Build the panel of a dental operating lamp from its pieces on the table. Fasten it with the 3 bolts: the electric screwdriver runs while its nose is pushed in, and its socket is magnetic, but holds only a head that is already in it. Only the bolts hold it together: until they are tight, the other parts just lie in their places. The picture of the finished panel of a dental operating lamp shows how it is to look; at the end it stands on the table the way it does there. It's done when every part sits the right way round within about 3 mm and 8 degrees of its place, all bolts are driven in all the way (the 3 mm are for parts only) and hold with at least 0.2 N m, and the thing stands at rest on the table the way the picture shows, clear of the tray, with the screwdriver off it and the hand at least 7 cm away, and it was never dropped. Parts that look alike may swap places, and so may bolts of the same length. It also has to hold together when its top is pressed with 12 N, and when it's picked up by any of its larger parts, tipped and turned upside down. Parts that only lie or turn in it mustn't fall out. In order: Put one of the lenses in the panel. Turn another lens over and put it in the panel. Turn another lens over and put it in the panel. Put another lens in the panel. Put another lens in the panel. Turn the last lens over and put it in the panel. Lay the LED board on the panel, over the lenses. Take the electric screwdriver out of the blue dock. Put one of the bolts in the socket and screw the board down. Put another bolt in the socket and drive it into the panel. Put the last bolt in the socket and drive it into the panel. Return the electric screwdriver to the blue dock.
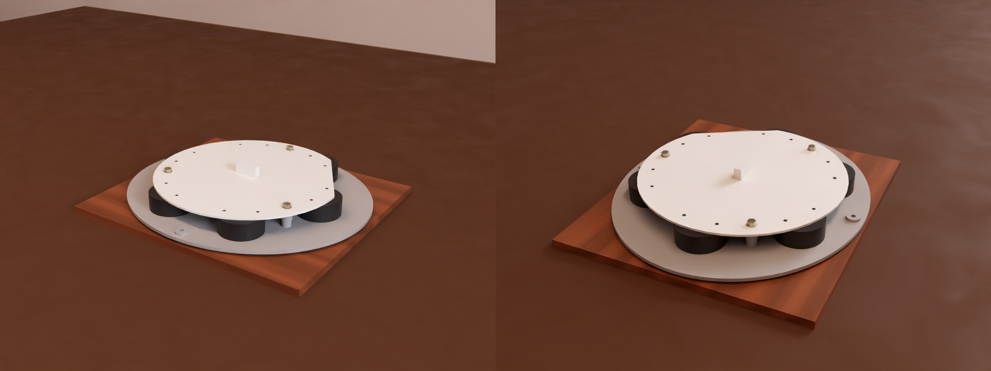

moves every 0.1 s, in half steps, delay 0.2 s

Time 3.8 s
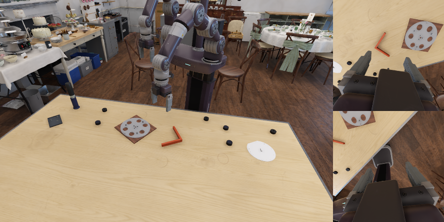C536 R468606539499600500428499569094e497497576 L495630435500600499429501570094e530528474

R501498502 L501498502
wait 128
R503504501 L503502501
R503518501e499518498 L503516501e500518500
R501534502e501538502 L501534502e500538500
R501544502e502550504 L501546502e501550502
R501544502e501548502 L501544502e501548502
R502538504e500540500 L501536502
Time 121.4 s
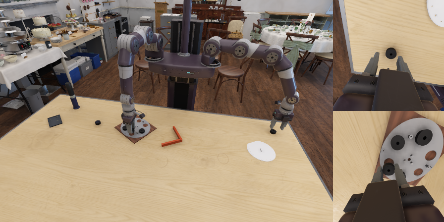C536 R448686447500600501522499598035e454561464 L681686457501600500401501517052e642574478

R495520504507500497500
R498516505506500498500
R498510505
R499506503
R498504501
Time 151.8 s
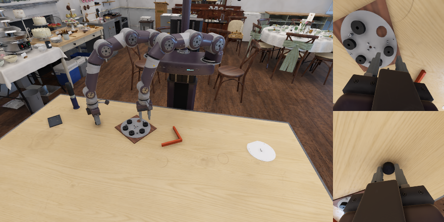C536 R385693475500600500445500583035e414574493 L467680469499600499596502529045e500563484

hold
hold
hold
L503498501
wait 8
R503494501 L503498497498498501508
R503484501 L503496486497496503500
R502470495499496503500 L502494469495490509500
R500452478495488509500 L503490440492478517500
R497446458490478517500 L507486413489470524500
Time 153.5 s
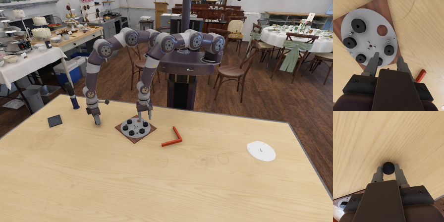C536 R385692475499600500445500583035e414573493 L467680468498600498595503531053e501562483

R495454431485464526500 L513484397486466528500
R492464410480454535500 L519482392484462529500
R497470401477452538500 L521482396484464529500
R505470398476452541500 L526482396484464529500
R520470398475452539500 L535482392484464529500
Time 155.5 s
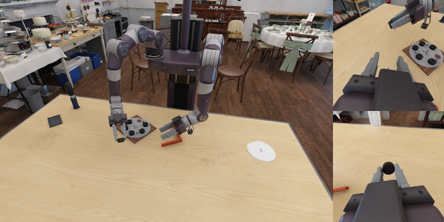C536 R446664407527550418405500469035e440568471 L496661417411541483485508599053e552570441

R620484538493458468500 L550482568561514531500
R616484549495456467500 L550482568560516529500
R610482560499456466500 L551482565558518525500
R603482569502456464500 L548482558552518521500
R598482578506454463500 L536486544537514515500
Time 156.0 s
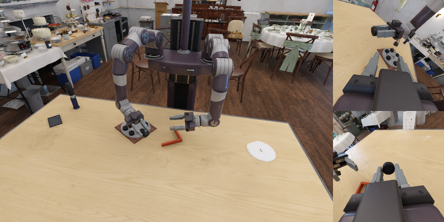C536 R478660415566532432425520437035e446574468 L508656433402516508500453588053e567579439

R590482584509454464500 L520492526521510509500
R578482587511454465500 L507498512510506502500
R564484584512458467500 L502498506503502501500
R542488563510468476500
R523494538505482487500
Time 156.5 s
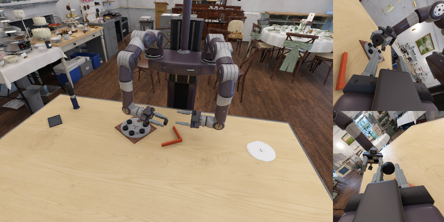C536 R504654437595507469469544416035e453583465 L516654442402501521514430569053e574585440

R510496518502492495500
R503498507
hold
hold
hold
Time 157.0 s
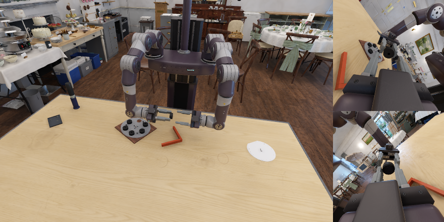C536 R508653444598500481484550415035e454586465 L516653442402500521514430570053e574585440

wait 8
R501498502504500498500 L497498503
R501496502509500496500 L493498503496500502500
R499496503514500496500 L484496504490500502500
R499496503514500498500 L475496508486500502500
R499498503512500497500 L473496507488500503500
L478496505
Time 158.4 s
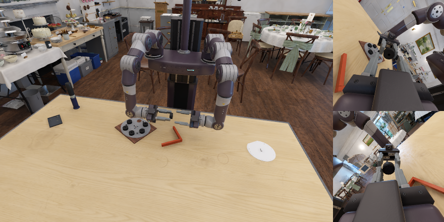C536 R508653444598499481484555418035e454586465 L515653443402500520515432572053e572585440

R501498502 L484498504496500502500
L491498504
hold
L499498503
L499498503500500500475
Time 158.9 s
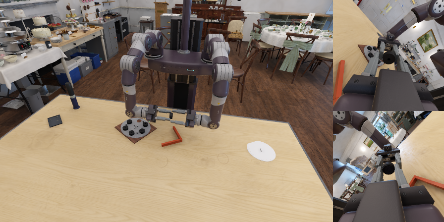C536 R508653444598499481485560421035e454585465 L509653443402500521516437576053e567585440

hold
L501498502
hold
hold
hold
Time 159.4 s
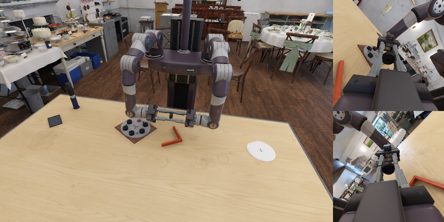C536 R508653444598499481485560421035e454585465 L509653444402500521516437576035e567585440

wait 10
R502498504500498500514
R502498504500498500513
hold
hold
R498498501
hold
R493498503
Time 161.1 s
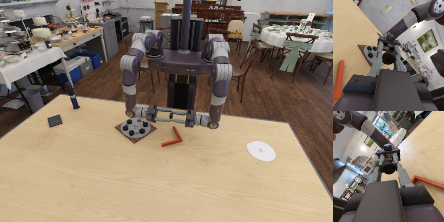C536 R508653444598499482486560421048e454585465 L509653443402500521516437576035e567585440

R479498502499502503500 L503498501
R458500494496508506500 L504500498497500497500
R438502476490520513500 L504504490492498492500
R423506457484530524500 L491510478482496484500
R414510441479540533500 L462518462469494472500
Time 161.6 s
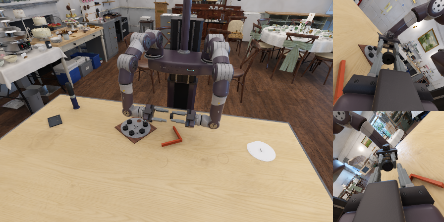C536 R500653442597503475477556420048e448584467 L510653442402503520514438578035e568584440

R409510434481544536500 L436528451458492463500
R402510437484544539500 L420532445452490457500
R396510444487544542500 L415532443447490453500
R392510455490542543500 L418532445449492450500
R388510465496540541500 L420534454451494447500
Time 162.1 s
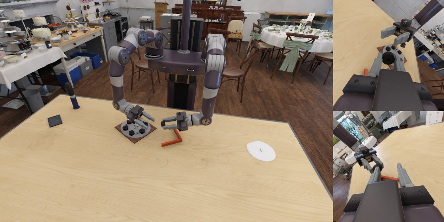C536 R475656425575525439434528430048e438574472 L493661429408538506494471595035e551572441

R384510477499538539500 L420538464454494443500
R385508490504536540500 L423538483458496442500
R383508500506534539500 L425536508464500441500
R385508510509534537500 L430534536473502442500
R387508520513534536500 L440532562482504442500
